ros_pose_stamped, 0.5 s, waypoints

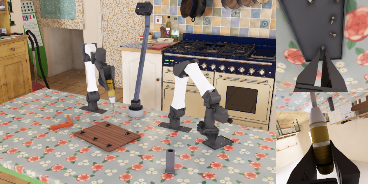R 331 35 1040, 53 77 -36, -80 60 8, 36. L 171 569 778, 8 -8 -99, 73 69 0, 10. Camera 1764 1012 1600, -83 -47 -32, -49 87 -1
right_pose: {position: {x: 0.3306, y: 0.0351, z: 1.0396}, orientation: {x: -0.350, y: 0.746, z: 0.283, w: 0.491}}
right_gripper: {position: 0.0362}
left_pose: {position: {x: 0.1705, y: 0.5688, z: 0.7783}, orientation: {x: 0.395, y: 0.917, z: -0.023, w: 0.053}}
left_gripper: {position: 0.0104}

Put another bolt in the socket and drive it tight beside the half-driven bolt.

right_pose: {position: {x: 0.3305, y: 0.0351, z: 1.0396}, orientation: {x: -0.349, y: 0.746, z: 0.283, w: 0.491}}
right_gripper: {position: 0.0262}
left_pose: {position: {x: 0.1704, y: 0.5685, z: 0.7759}, orientation: {x: 0.395, y: 0.917, z: -0.028, w: 0.053}}
left_gripper: {position: 0.0000}
